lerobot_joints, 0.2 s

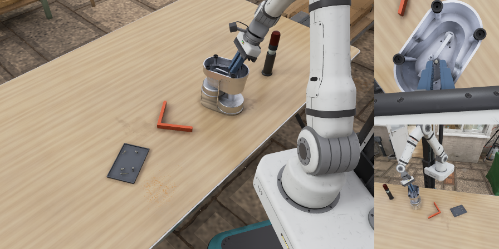R joints 98 31 109 34 48 -120, 83 -506 935, 42 -2 -91, -4 -100 0, 10. Torso joints 505. Base. Camera 508 372 1679, -19 -65 -74, -96 27 1
{"j1.pos": 97.8, "j2.pos": 31.3, "j3.pos": 108.7, "j4.pos": 34.4, "j5.pos": 48.0, "j6.pos": -120.2, "grip.pos": 10, "t1.pos": 505.2, "forward.pos": 0.0, "left.pos": 0.0, "turn_left.pos": 0.0}

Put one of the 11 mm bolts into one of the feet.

{"j1.pos": 97.5, "j2.pos": 28.9, "j3.pos": 108.1, "j4.pos": 32.5, "j5.pos": 50.4, "j6.pos": -116.3, "grip.pos": 10, "t1.pos": 505.2, "forward.pos": 0.0, "left.pos": 0.0, "turn_left.pos": 0.0}
